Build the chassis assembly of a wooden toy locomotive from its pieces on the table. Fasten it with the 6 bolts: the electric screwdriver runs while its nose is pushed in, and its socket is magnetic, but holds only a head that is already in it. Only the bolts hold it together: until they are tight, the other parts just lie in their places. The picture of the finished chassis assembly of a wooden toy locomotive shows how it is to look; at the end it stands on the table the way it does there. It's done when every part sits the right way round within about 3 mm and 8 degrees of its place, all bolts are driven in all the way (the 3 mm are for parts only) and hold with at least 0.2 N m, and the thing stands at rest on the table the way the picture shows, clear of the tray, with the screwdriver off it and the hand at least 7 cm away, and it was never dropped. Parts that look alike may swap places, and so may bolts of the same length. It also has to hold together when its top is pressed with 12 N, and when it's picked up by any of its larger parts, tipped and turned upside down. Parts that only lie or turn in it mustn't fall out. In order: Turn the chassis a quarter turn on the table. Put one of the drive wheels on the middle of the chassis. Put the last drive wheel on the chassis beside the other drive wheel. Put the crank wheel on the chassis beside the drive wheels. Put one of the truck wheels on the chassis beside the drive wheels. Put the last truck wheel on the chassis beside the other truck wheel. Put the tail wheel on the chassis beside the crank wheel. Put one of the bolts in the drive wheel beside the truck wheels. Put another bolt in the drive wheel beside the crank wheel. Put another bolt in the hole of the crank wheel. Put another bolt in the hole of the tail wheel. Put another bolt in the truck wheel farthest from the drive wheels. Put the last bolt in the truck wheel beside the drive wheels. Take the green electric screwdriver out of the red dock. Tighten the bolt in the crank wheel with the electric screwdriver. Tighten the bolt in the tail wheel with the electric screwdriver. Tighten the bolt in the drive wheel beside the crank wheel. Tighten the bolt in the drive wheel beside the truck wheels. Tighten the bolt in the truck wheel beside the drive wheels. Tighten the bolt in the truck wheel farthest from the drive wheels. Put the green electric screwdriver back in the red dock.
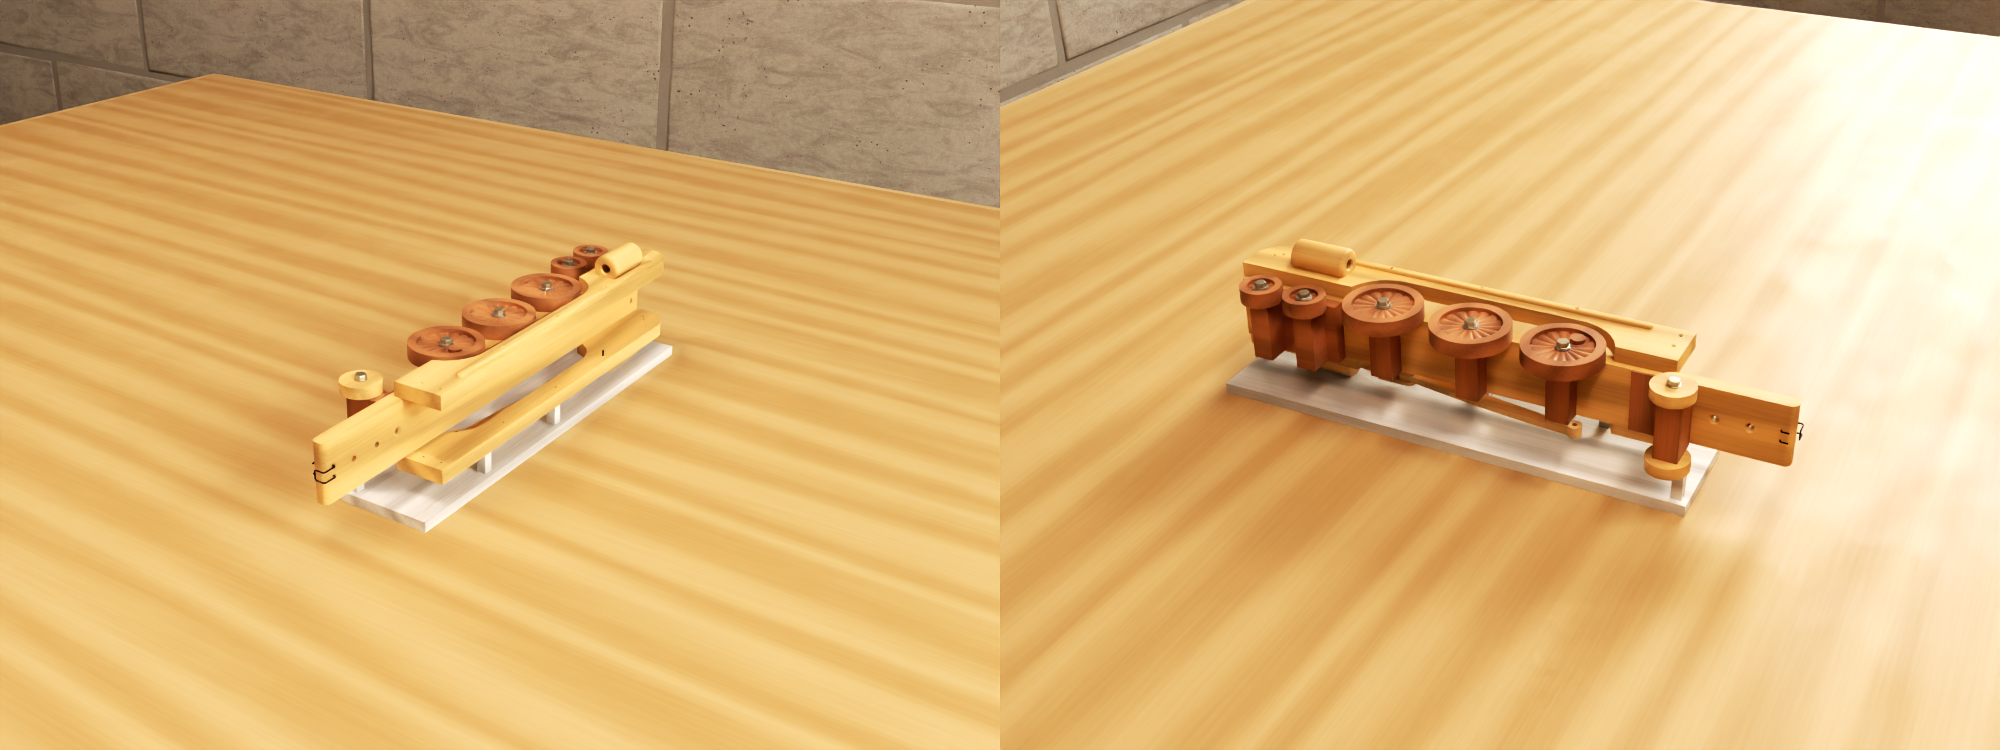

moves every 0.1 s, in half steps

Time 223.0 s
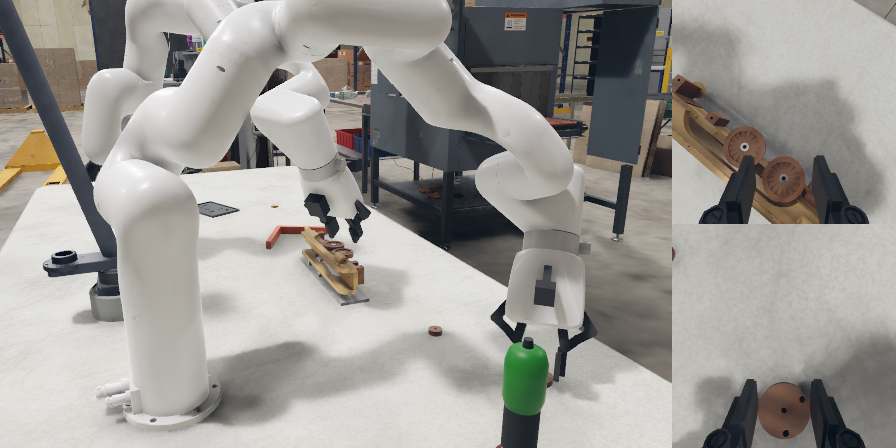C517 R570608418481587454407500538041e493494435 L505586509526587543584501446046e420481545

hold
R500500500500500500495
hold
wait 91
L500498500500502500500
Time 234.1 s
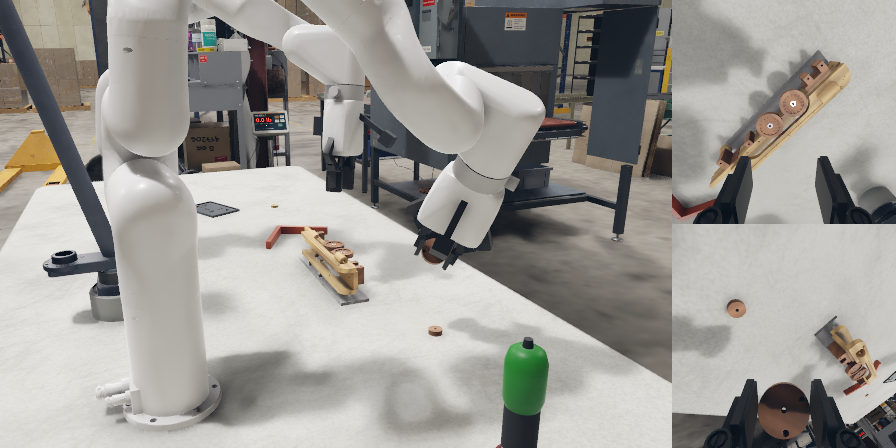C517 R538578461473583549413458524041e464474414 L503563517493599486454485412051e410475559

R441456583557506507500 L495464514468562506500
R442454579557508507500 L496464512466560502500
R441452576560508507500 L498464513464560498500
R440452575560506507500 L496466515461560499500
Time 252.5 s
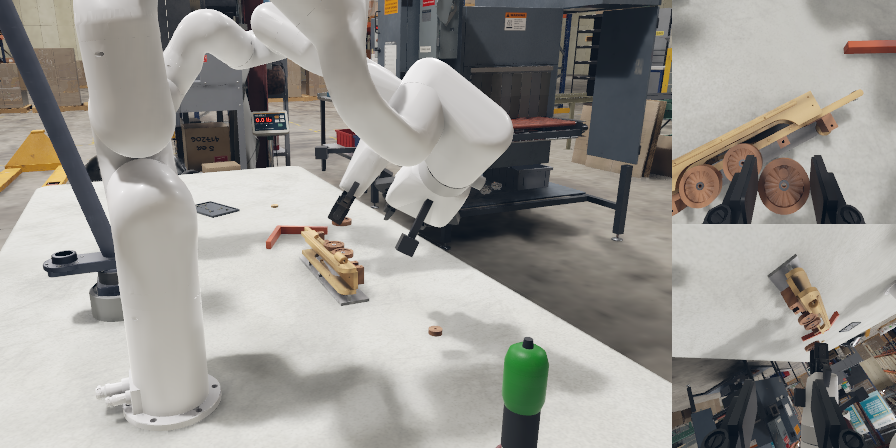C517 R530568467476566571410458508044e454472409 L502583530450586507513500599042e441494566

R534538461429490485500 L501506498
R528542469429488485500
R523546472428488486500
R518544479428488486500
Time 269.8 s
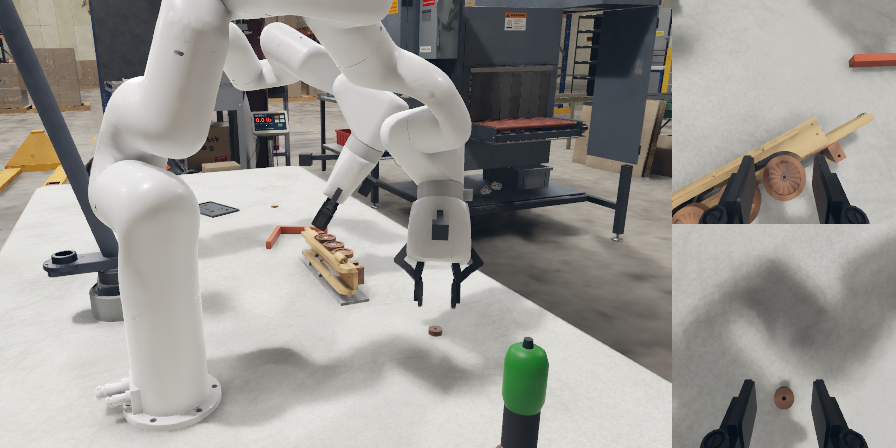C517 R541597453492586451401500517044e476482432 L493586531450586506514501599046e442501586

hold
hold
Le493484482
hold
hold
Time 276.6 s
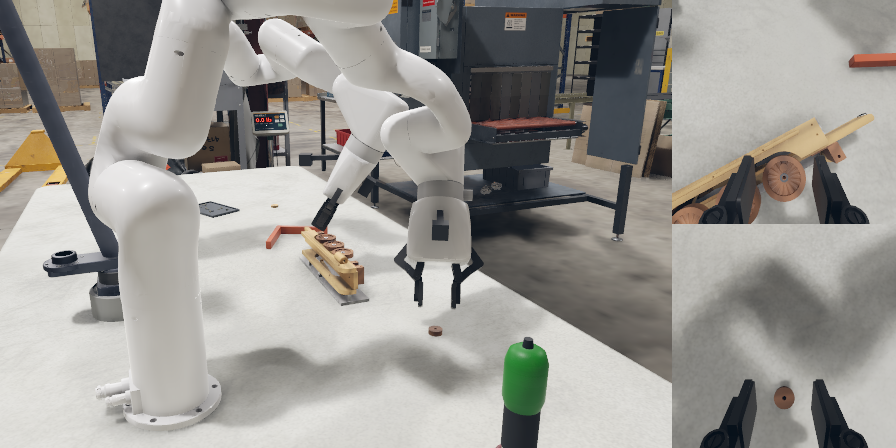C517 R541598453492587451401500517044e476482432 L493586531450586506514501599046e442499584

R500518500
R500526500500498500487
R499532502
R499534502
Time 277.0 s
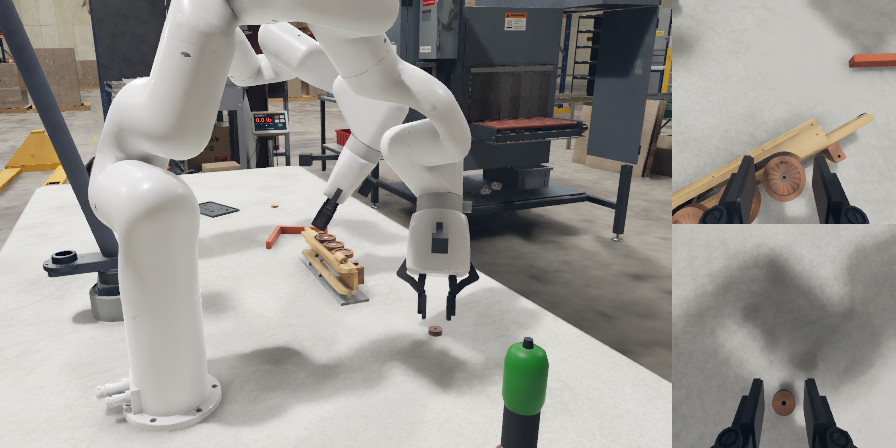C517 R541603453492586450401500516031e478483433 L493586531450586506514501599046e442499584

R500528500
R500520500
R502512501
R500508500
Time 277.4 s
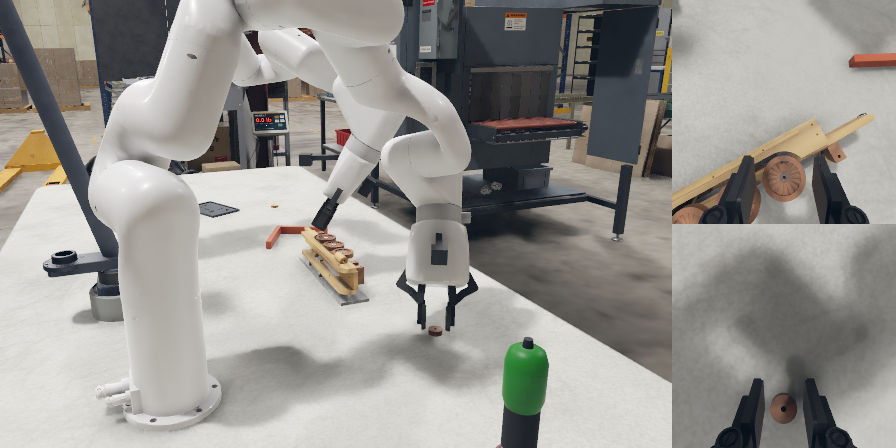C517 R541607453492586450401500516031e480485435 L493586531450586506514501599046e442499584

R500504500
hold
hold
hold
Re489500512
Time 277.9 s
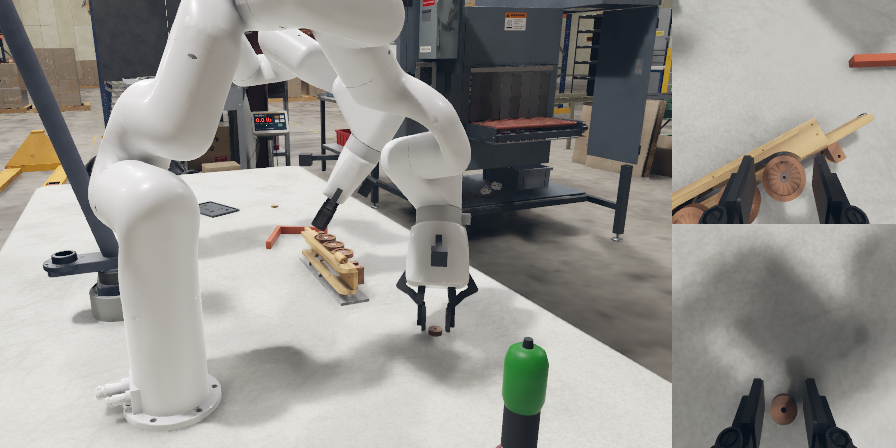C517 R541608453492587450401500516031e480485435 L493586531450586506514501599046e442499584

hold
hold
hold
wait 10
R500500500500500500487
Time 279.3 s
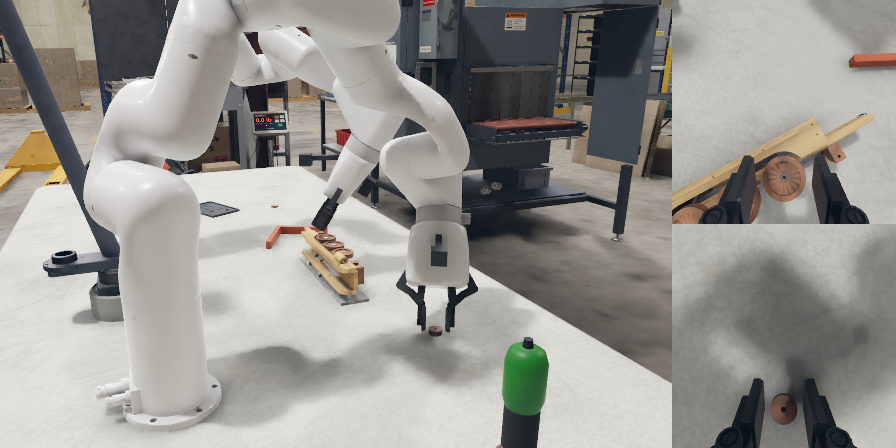C517 R541608453492587451401500516031e479485437 L493586531450586506514501599046e442499584

hold
hold
hold
hold
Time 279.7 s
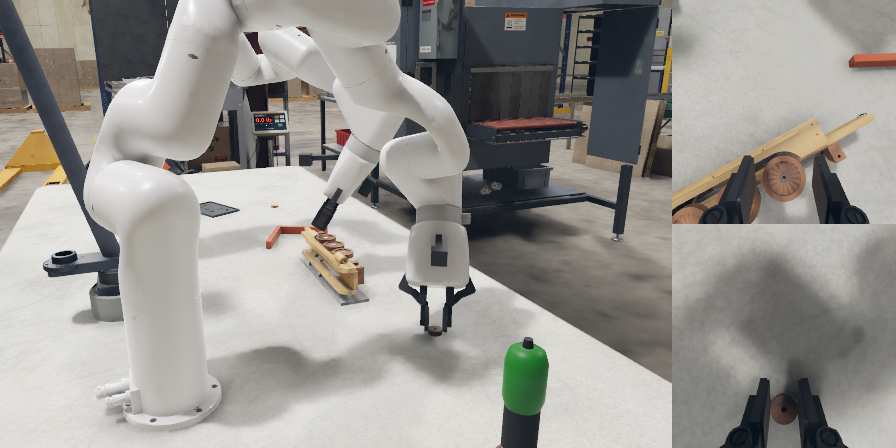C517 R541608453492587451401500516022e479485437 L493586531450586506514501599046e442499584

hold
R500500500500500500495
hold
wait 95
R500498500 L500498500501496498500
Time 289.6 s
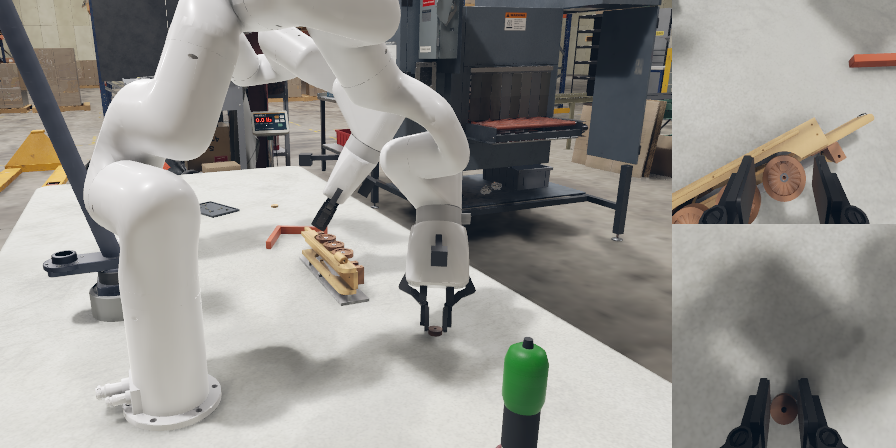C517 R541608453492587451401500516021e479485437 L493586531450586506514501599046e442499584

R500492500 L502496501503490500500
R499482502503502500500 L502492501507480498500
R498472503504502501500 L503488502511468498500
R492462507510506500500 L503482500517454498500
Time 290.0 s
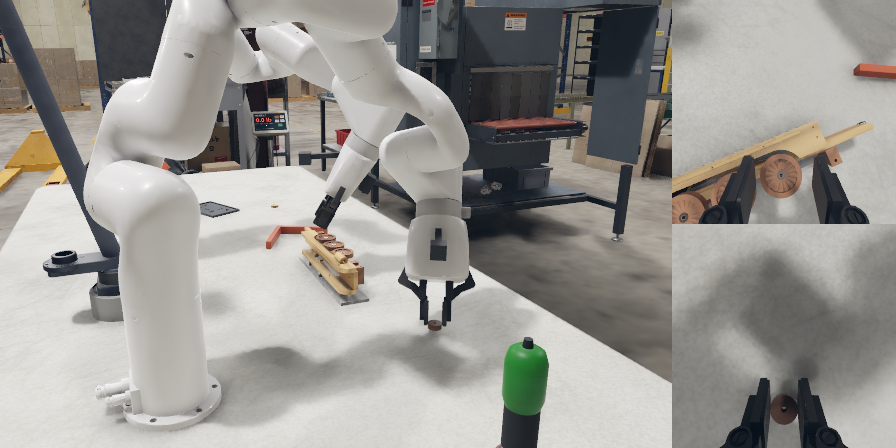C517 R540604453492587452401500516021e477484435 L494585531450587503499496600046e440497584

R484456518520514500500 L503480502520446497500
R476452532532522501500 L502478501521440498500
R468450543544530505500 L503478502520438500500
R465450551550536507500 L503480502520438503500
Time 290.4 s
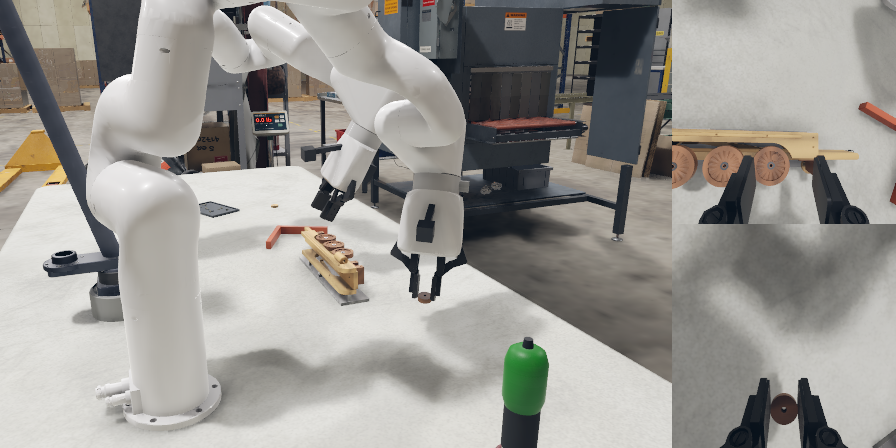C517 R537596458487594468404496527021e470478427 L494581532451587497463483591046e436492582

R462450551554540511500 L506478502520438503500
R459452555554542515500 L505478504519438504500
R459452555556542519500 L505476504521438505500
R457450558555540523500 L504478505521436508500
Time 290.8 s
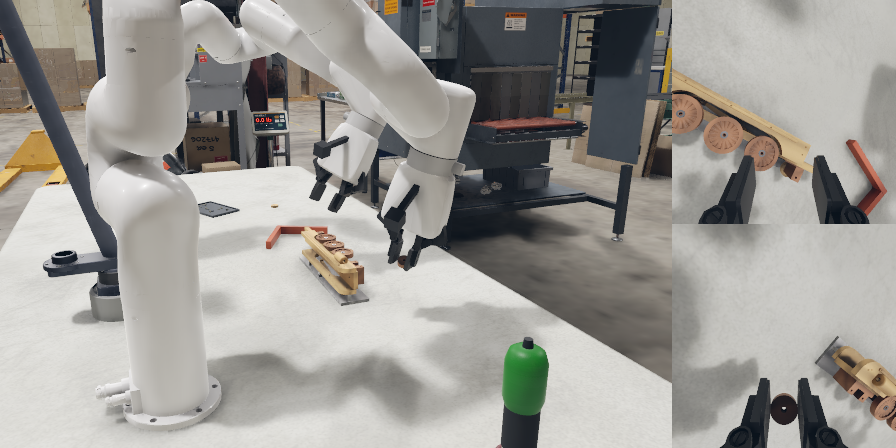C517 R527584471475596515418471550021e460473418 L495576532453587487425468558046e432488580

R458448556553538527500 L503478502518438509500
R457448558550536530500 L503478502517440510500
R459448555549536534500 L503478502519440512500
R461446553550534537500 L503478502519440514500
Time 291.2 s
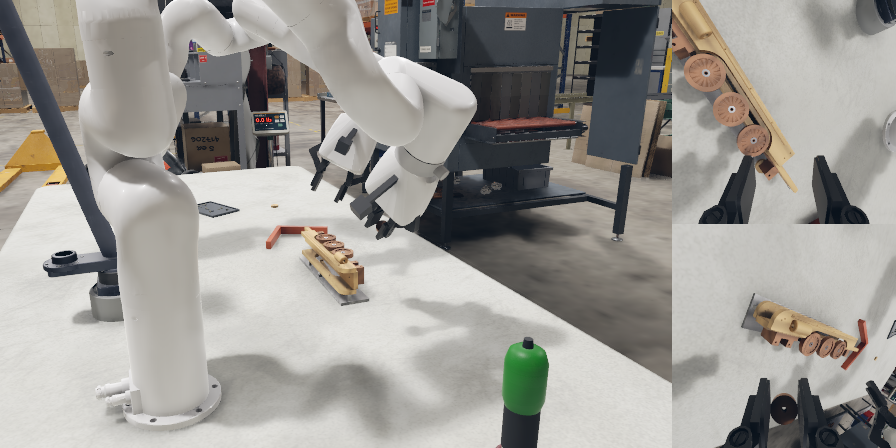C517 R518573483467577554442438553021e454472413 L496571533455586478411457514046e428485578

R462446551550530540500 L503478502518440516500
R462448554549526544500 L505478504518438516500
R462446554548522546500 L504478501517440518500
R461444556549520549500 L503480502517440520500
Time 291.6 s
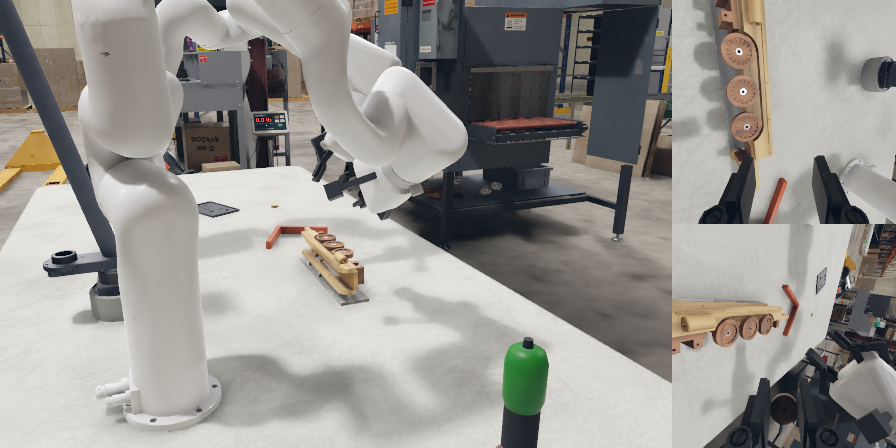C517 R510562494462543582474410535021e454472412 L497566533456585470421448469046e425483577

R462446554549516549500 L504480505517440520500
R462448551547512550500 L504476505516440522500
R463446550547510550500 L504478505515442524500
R464446548546506549500 L505480504517442525500
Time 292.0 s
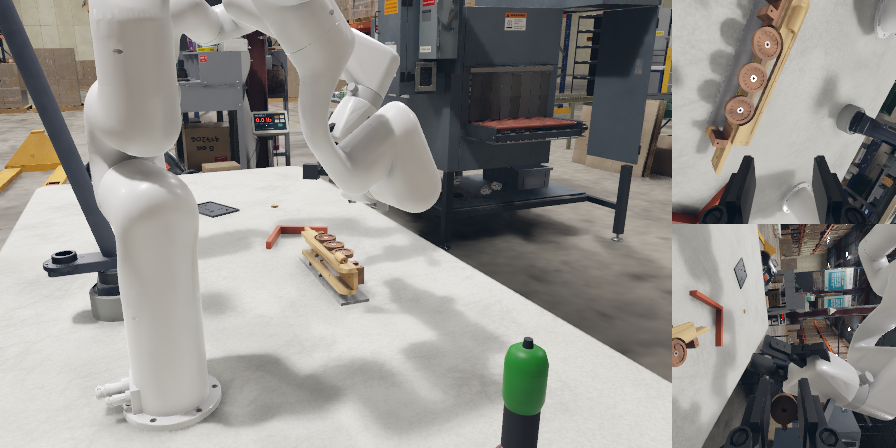C517 R504552504463506593505400508021e459473415 L497562534457582462447444437046e423482576

R467452541544502545500 L504478501515442526500
R475462531535500536500 L504478501514444528500
R482474521524498525500 L505478504516444529500
R490486513514498515500 L504476501515444531500
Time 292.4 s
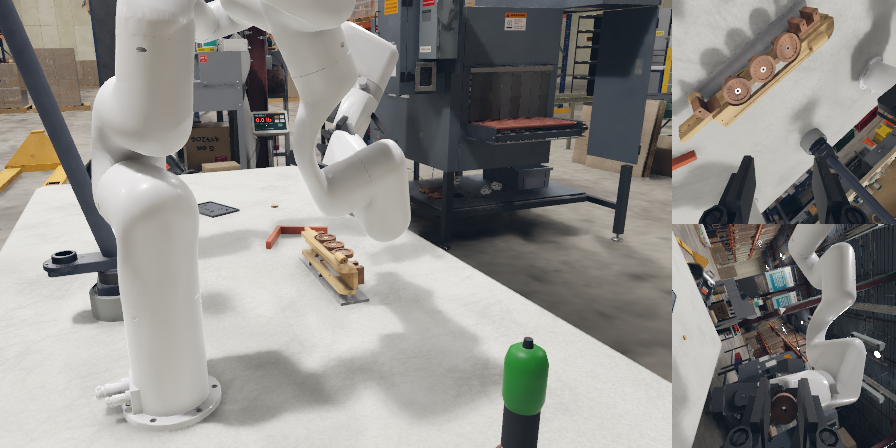C517 R497542512468469589534408481021e466475421 L499557535460579453495447415046e422481575

L504476501513444532500
R497500500503500502500 L504478505514444535500
L503478502514446535500
L503478502514446535500
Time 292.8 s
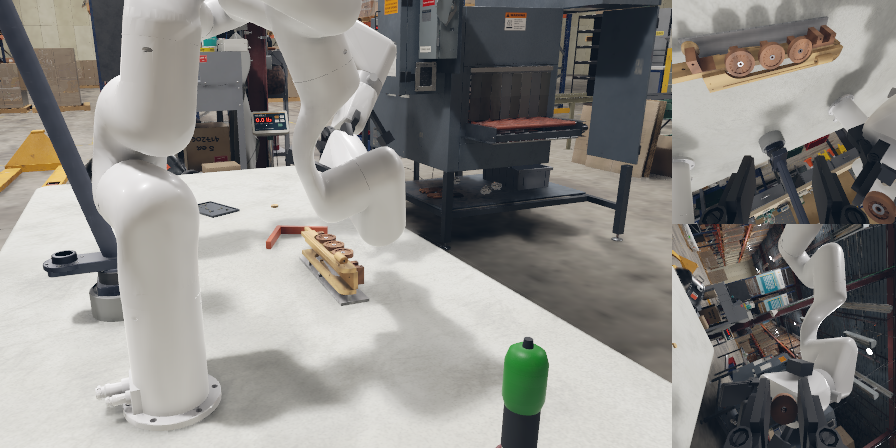C517 R497541513468465588537410478021e467476422 L499552535462575445541461418046e421480575

L502476504513448537500
L503476502511450538500
L505478504512450541500
L503478502512450541500
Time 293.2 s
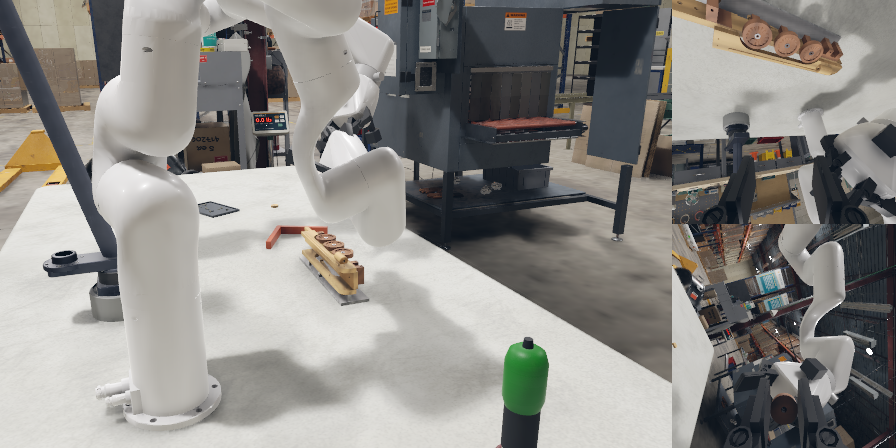C517 R497541513468465588537410478021e468476422 L500547536464570438577485438046e420480575

L503478502511450543500
L503476502511452543500
L503480502511454546500
L504478501511456543500
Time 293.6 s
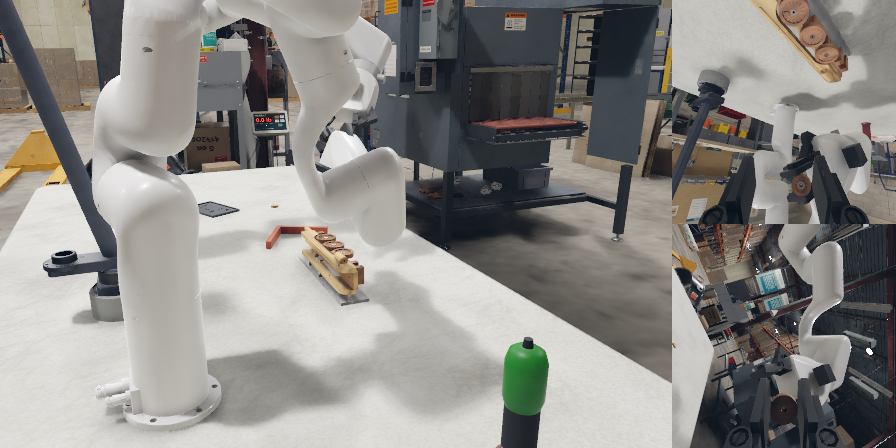C517 R497541513468465588537410478021e468476422 L501543536466564431594517469046e419480575

L504484495507464538500
L498490489506472529500
L496496482503482520500
L497498480503490510500
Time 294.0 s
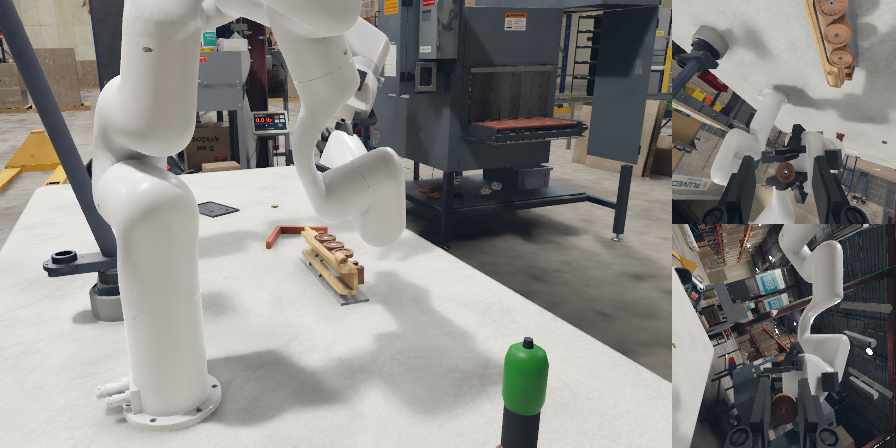C517 R497541513468465588537410478021e467476422 L501540534468560427592538490046e418479574

L498502486
L500500490500500500500
hold
hold
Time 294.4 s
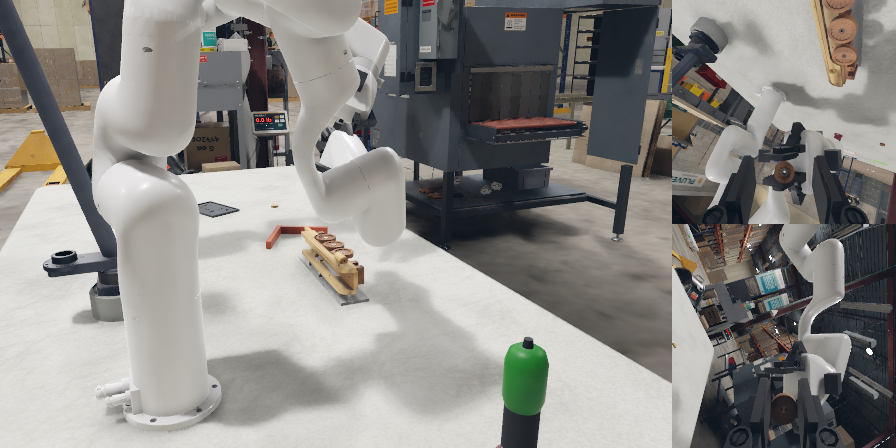C517 R497541513468465588537410478021e468476422 L501540532467560427591540492046e418479574

hold
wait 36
L500500497
L498502493
L496502485500500500492
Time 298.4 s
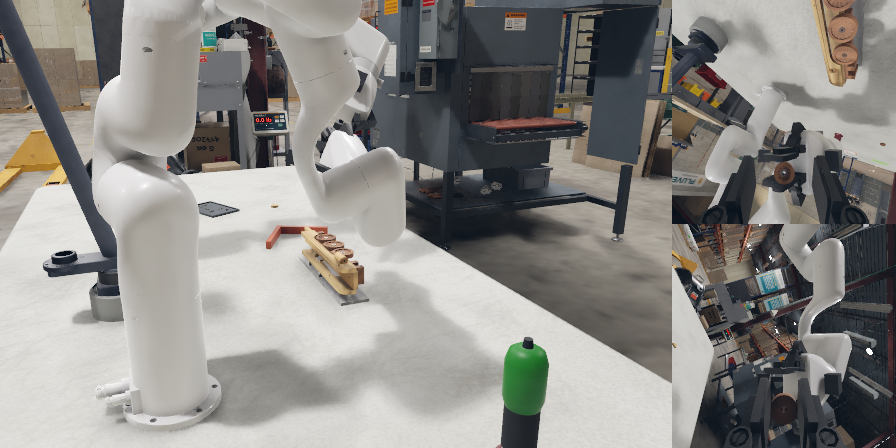C517 R497541513468465588537410478021e467476422 L501540532468560427591540492046e418479574

L496504475
L495504469500500500486
L495506466
L496504472
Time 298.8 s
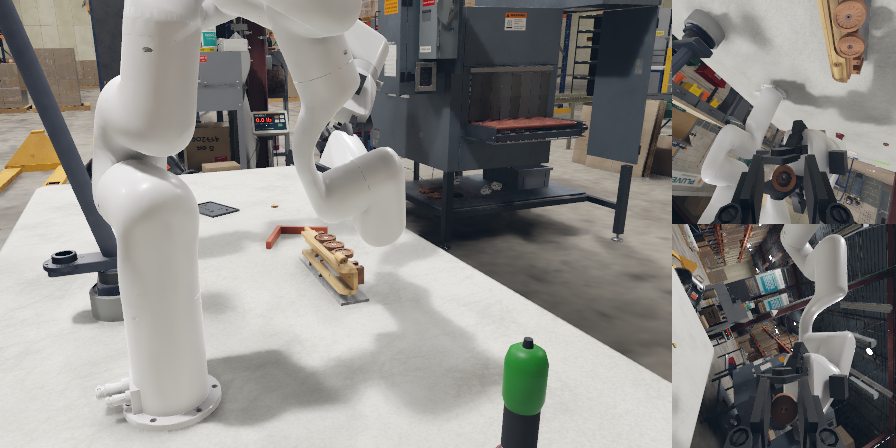C517 R497541513468465588537410478021e468476422 L500541526468560427591540492032e417478572

L496504475
L498502483
L497502490
L499500494
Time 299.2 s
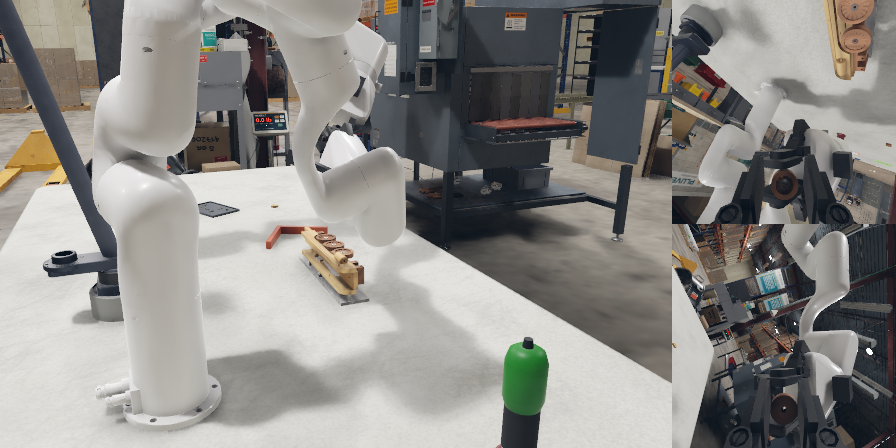C517 R497541513468465588537410478021e468476422 L499542522468560427591540492032e417478571

hold
hold
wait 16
L500500500500500500486
hold
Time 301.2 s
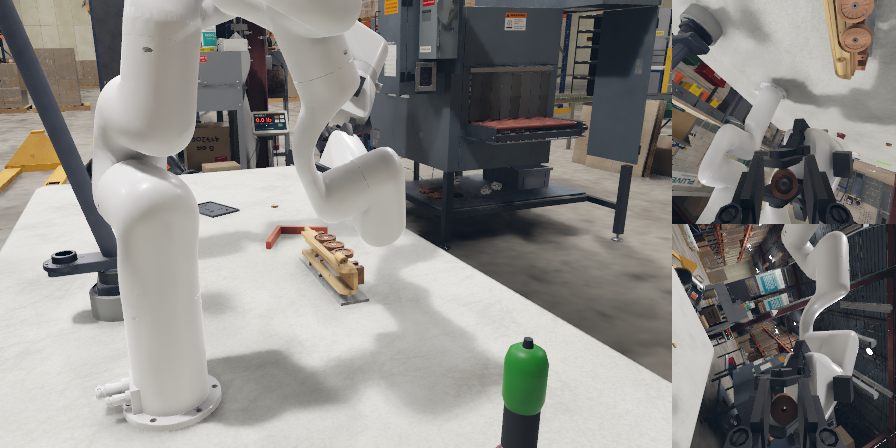C517 R497541513468465588537410478021e467476422 L499542522468560427591540492032e417478571

hold
hold
hold
hold
L500500500500500500495
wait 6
R500500500500500500515
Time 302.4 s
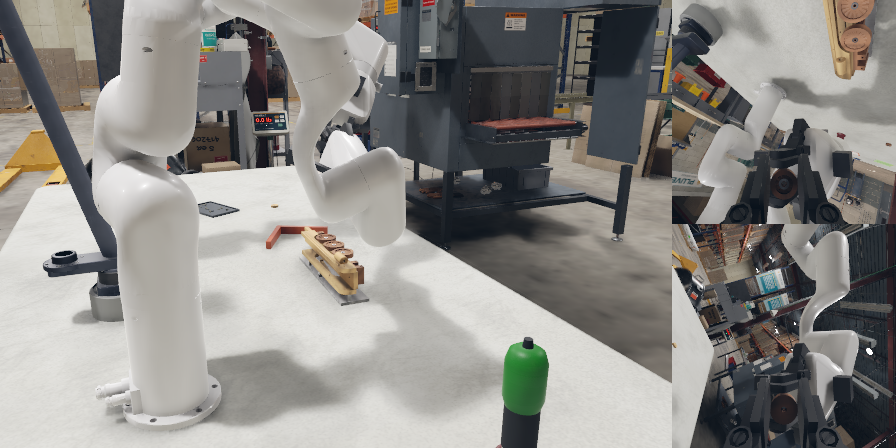C517 R497541513468465588537410478021e468476422 L499542522468560427591540492022e417478571

hold
hold
hold
hold
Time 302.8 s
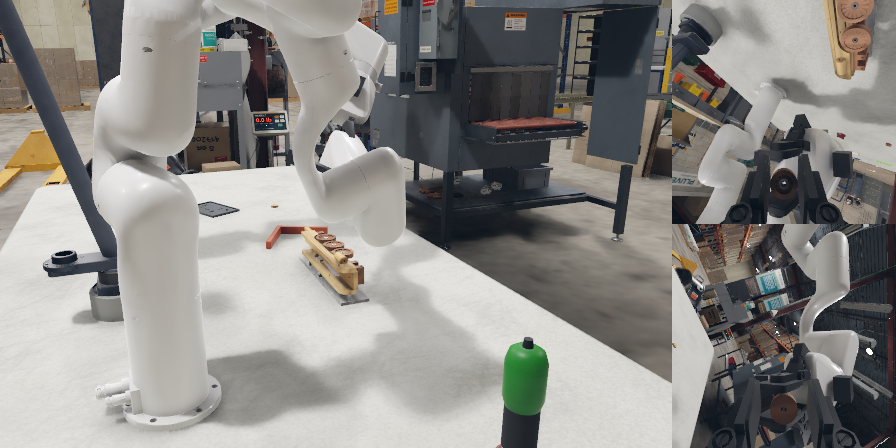C517 R497541513468465588537410478036e468476422 L499542522468560427591540492022e417478571

hold
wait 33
R500500497 L500500503
R500500493 L500498507
R498502483 L502498514501500498500
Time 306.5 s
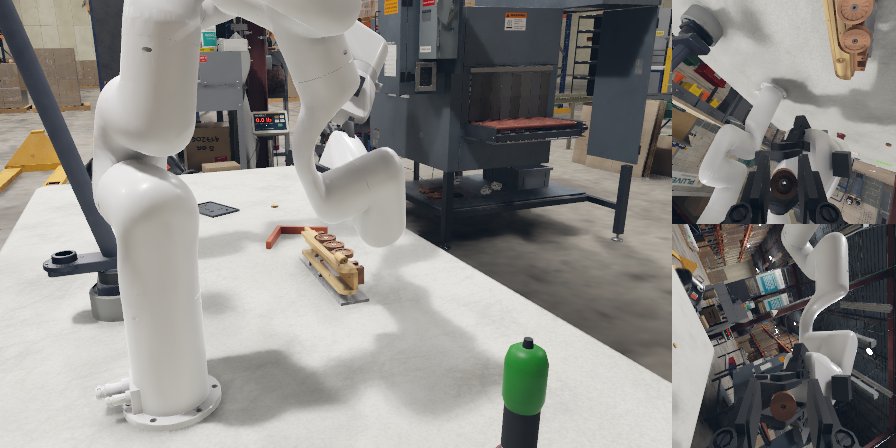C517 R497541512468465588537410478037e467476422 L499542522468560427591540492022e417478571

R495506474 L503500520505502494500
R497510460498500499500 L500506517514504485500
R504510451496502492500 L496514509522508474500
R513516442491502486500 L489524494532514464500
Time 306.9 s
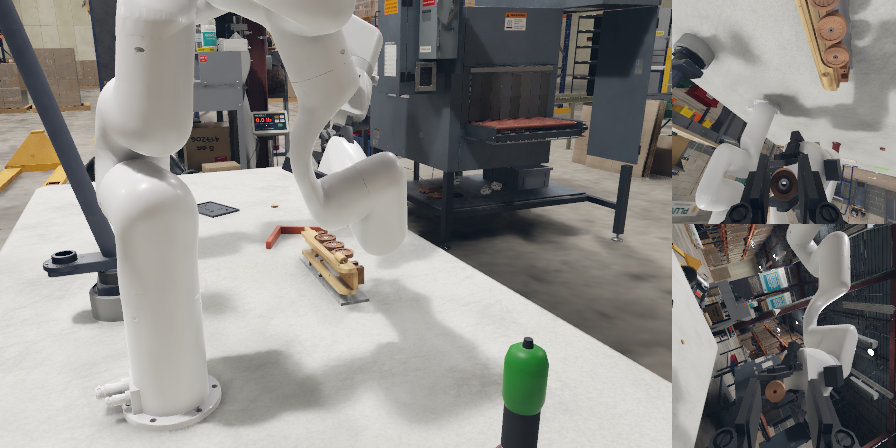C517 R496543504468467589535409479037e466475419 L499543525472569433595531492022e413476569

R524522433483504475500 L485534484541518455500
R540526425476504465500 L483538475544522451500
R554530418472504454500 L484542468545528446500
R560534415470502450500 L487544470544534448500
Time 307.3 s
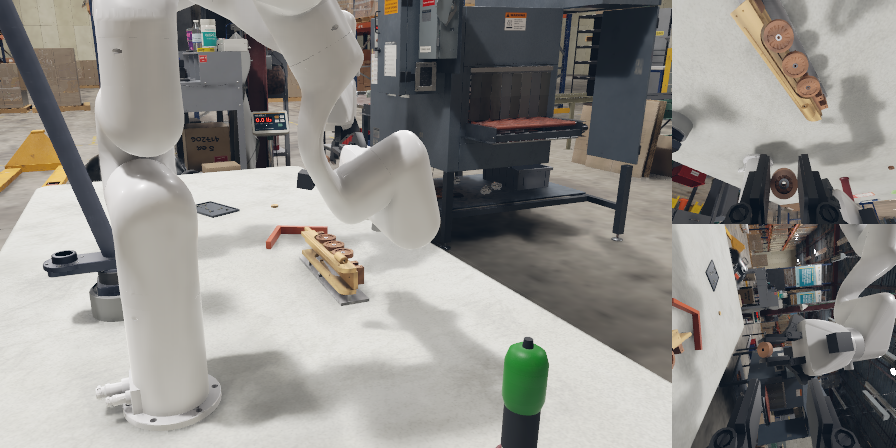C517 R505549487466493594508400495037e461473413 L496552521493593463597498478022e398472561

R564538413467500451500 L488546469544538451500
R565536416467496451500 L494544468542540454500
R568534416467494451500 L496546462541546458500
R565532416467490451500 L504542461539550461500
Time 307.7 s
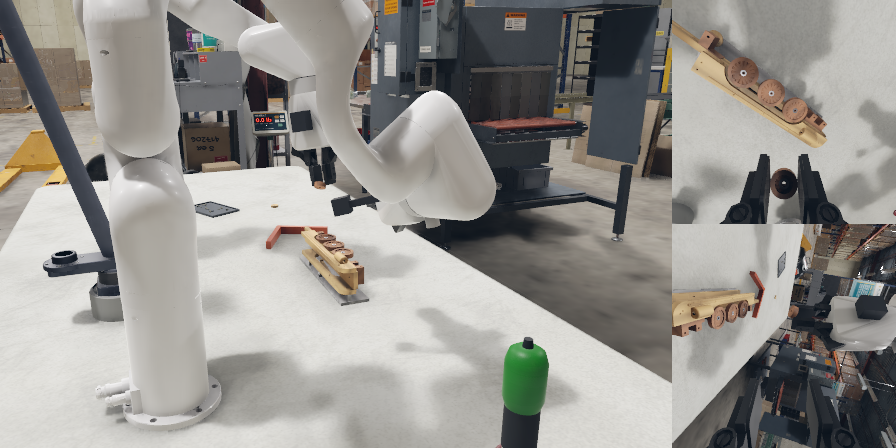C517 R518557469467525591473405517037e458472409 L495561514516598490582481446022e389472556

R563532415466488452500 L511536458536552465500
R566530412466486452500 L519532454534556468500
R564530410465482454500 L523532452532560474500
R564528410465480454500 L525536459529562477500
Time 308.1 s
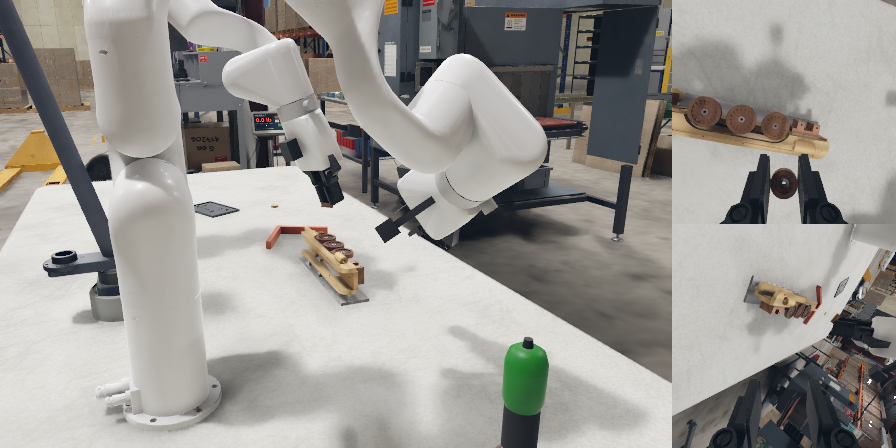C517 R531563451472556578441426532037e458473408 L499568505535594502549484414022e394472555

R567526410465478457500 L526540465525564479500
R564524413464476461508 L522544474522560481500
R566518412461474461500 L516550482519558484500
R564510413461472461500 L510548487517550488500
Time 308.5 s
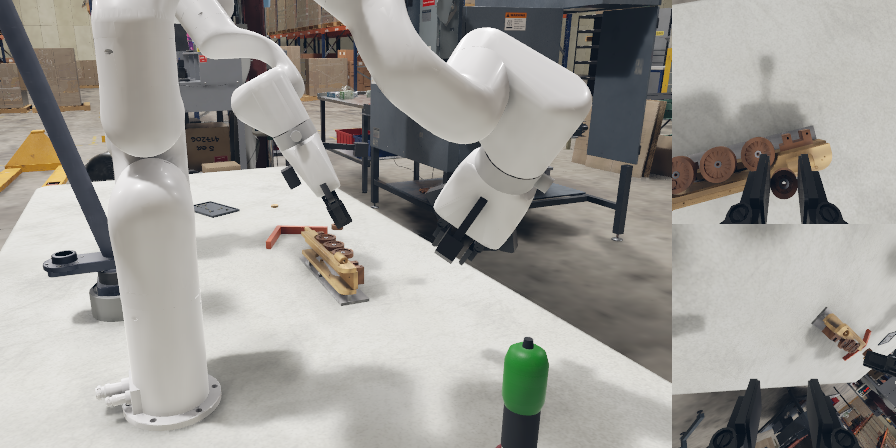C517 R544568432480580556418455535039e460473408 L503577500547588499507495400022e405474558

R567504413462470464500 L506542492512538491500
R567504413459468467500 L504532495506524495500
R568504411457466471500 L501520498
R567506410457466473500 L501510498501504498500
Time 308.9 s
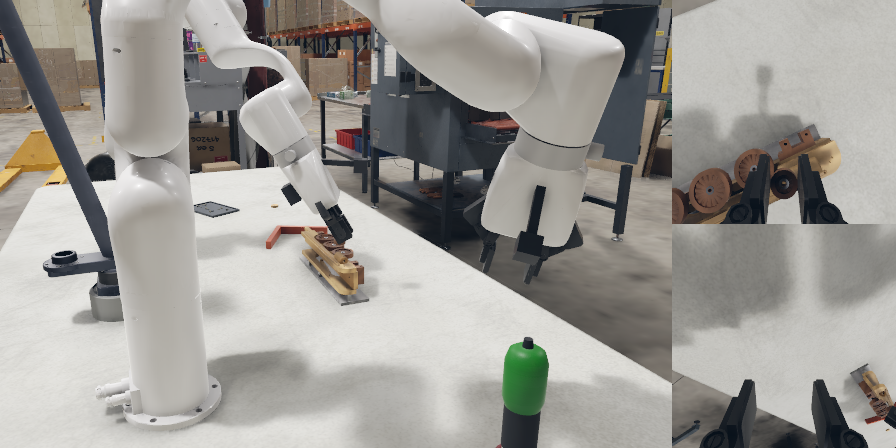C517 R556568415489594532405480525045e463474409 L504583500550587496492500400022e412476560

R565510406458466476500
R566514404457464478500 L500502503500500500500
R565522409455464479500
R563530415453464483500
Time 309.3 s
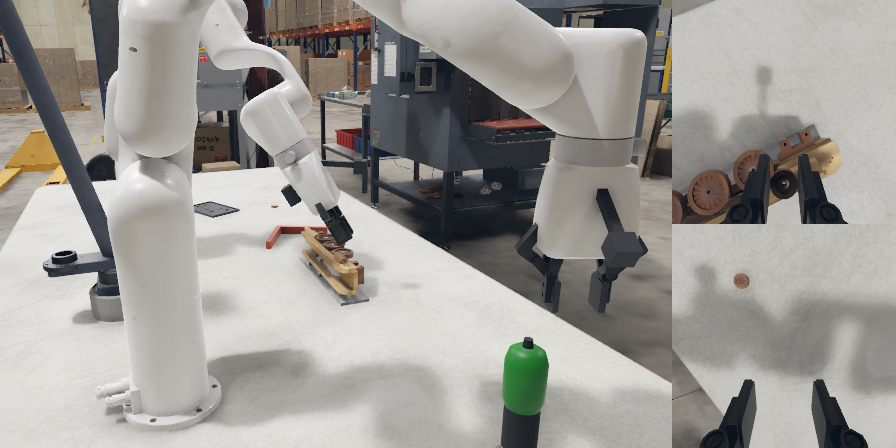C517 R571572393501600497400501500045e469475410 L504584499550587496492500400022e412476560

R560540420454466485500
R556552427453464490500
R549564434453466493500e554526528
R540568450458470493500
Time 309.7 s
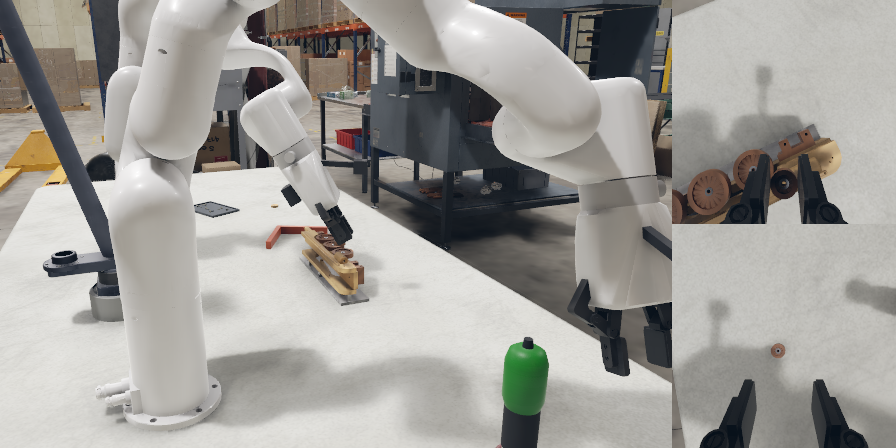C517 R581583378512594467403503475045e480480413 L504584499550587496492500400022e412476560

R529568464464476495500
R519562474472482497500
R512552487484490498500
R506538495492496497500
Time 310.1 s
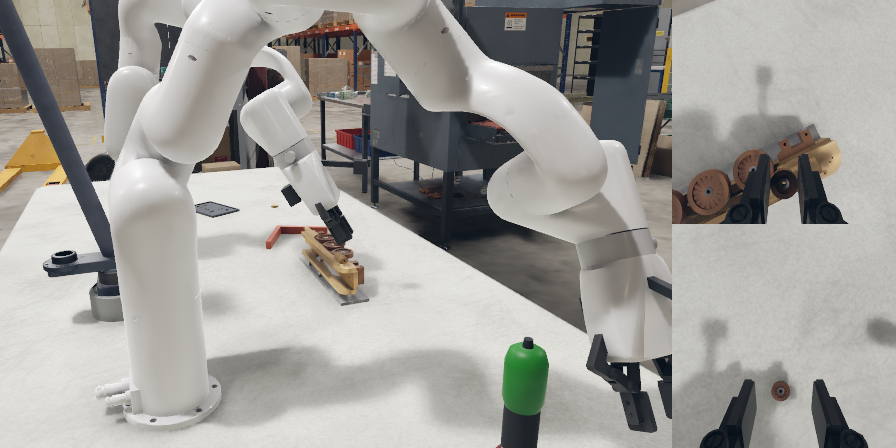C517 R585594372517587454406500465045e489486418 L504584499550587496492500400022e412476560

R504524501
R502514501
hold
R501500498
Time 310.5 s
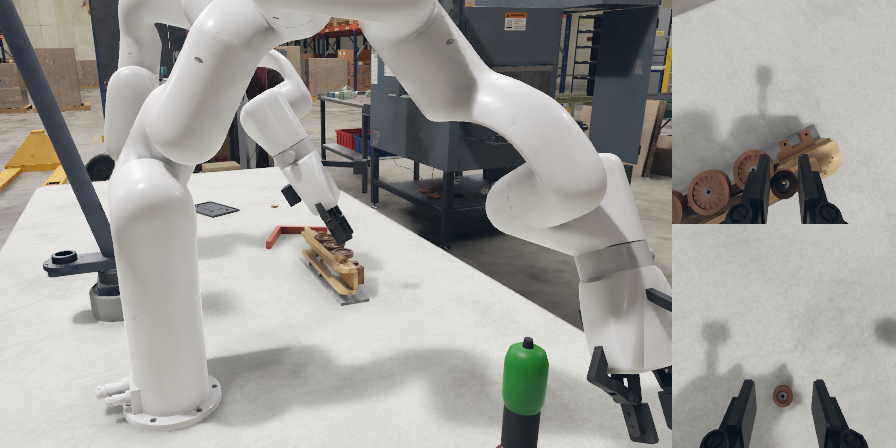C517 R585597372518587453407500465045e491487420 L504584499550587496492500400022e412476560

hold
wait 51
L503500500
L508502499
L518502499
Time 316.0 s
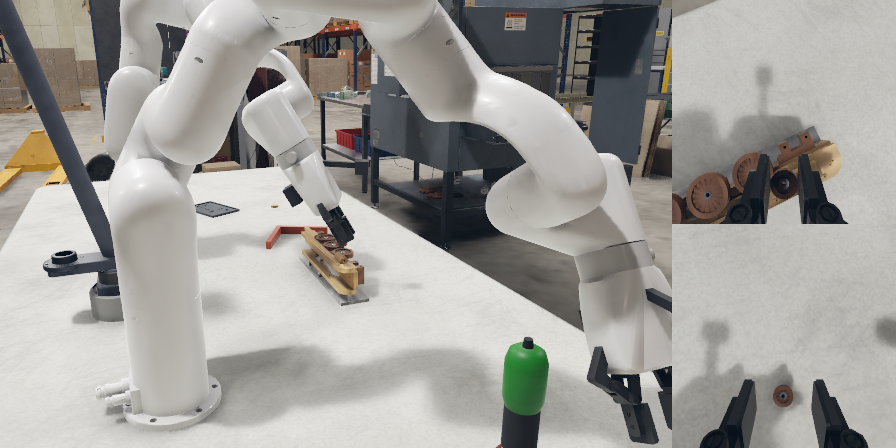C517 R585597372518587453407500464045e491487420 L505584499550587496492500400022e413476560

L528504496
L528508496
L525516496
L518520499500500500500
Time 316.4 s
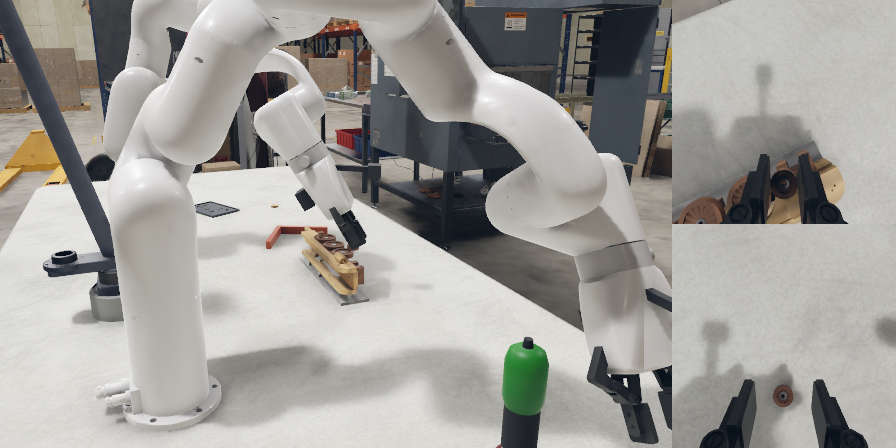C517 R585597372518587453407500464045e491487420 L511586498550587496492500400022e419479561

L508524499
L503522500
L500520500
L500514500
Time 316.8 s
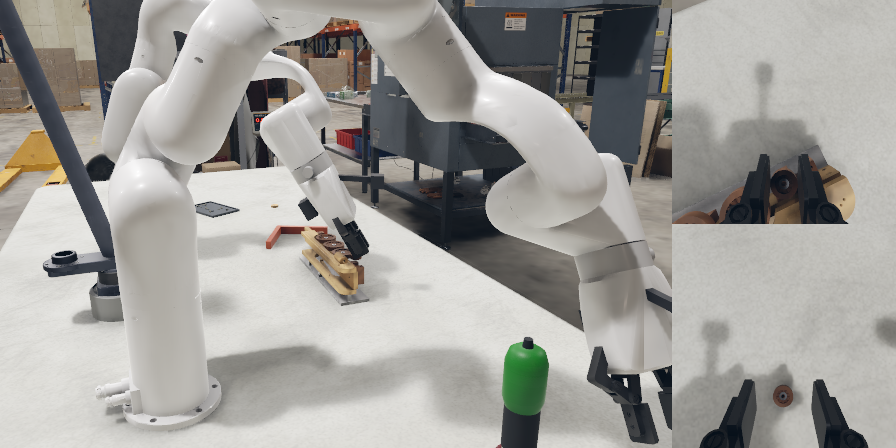C517 R585597372518587453407500464045e491487420 L511591499549587496492500400022e423481561

L500508497
hold
L500502503
hold
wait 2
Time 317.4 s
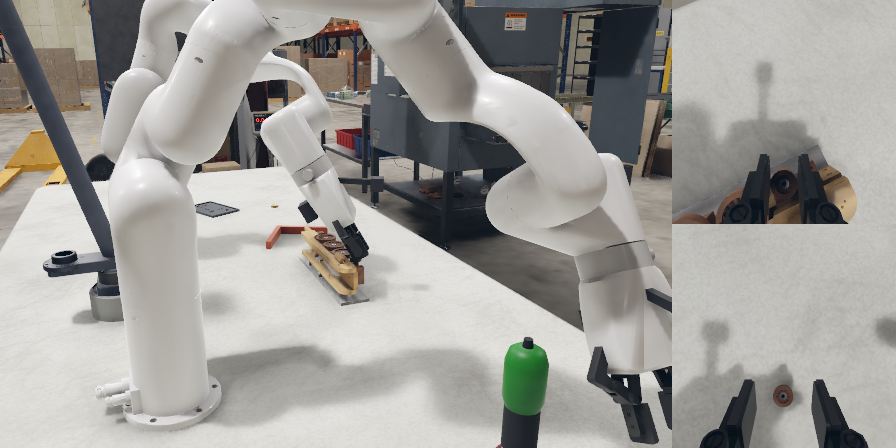C517 R585597372518587453407500464045e491487420 L511591498549587496492500400022e424481560

Le492496484
hold
hold
hold
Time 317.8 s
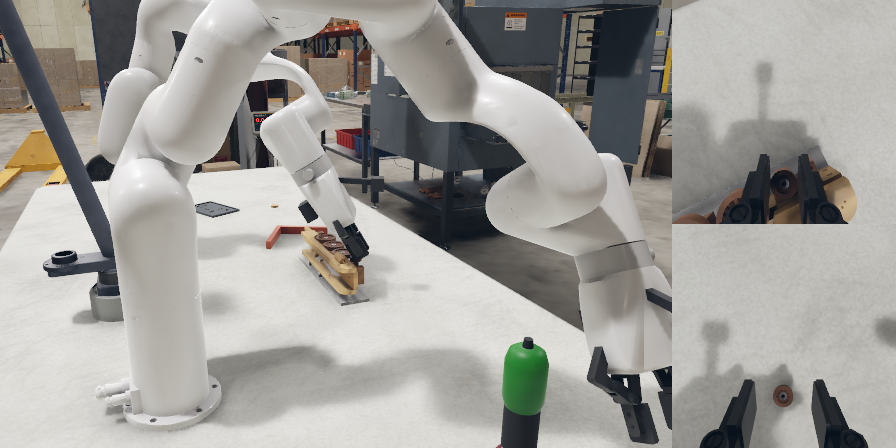C517 R585597372518587453407500464045e491487420 L511591499549587496492500400022e423481558

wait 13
L500502500
hold
L500504500
hold
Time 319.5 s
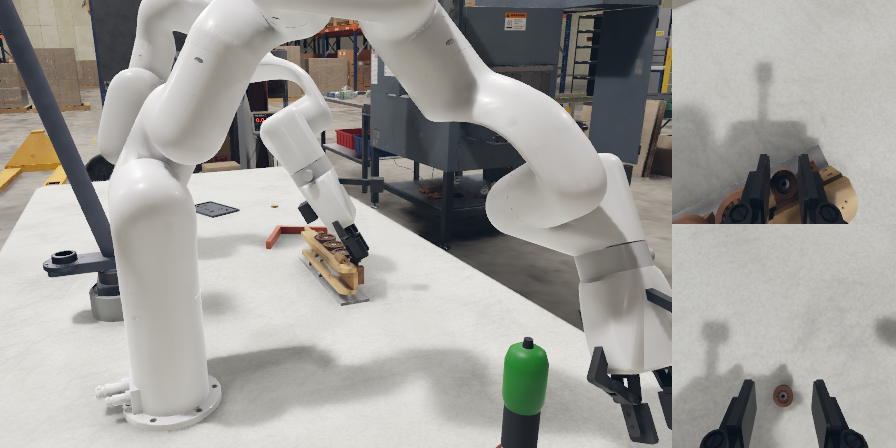C517 R585597372518587453407500464045e491487420 L511592498549587496492500400022e423481558

L500504500
hold
hold
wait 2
Le498498493
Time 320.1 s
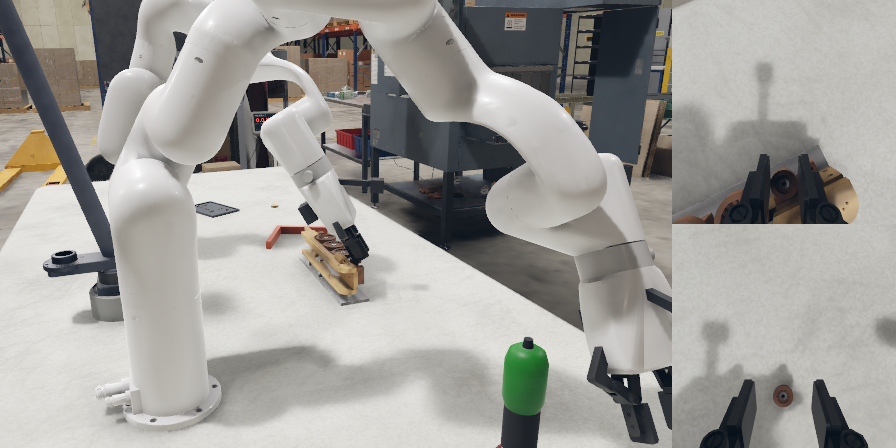C517 R585597372518587453407500464045e491487420 L512592498550587496492500400022e423481558

hold
hold
hold
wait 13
L500500500500500500514
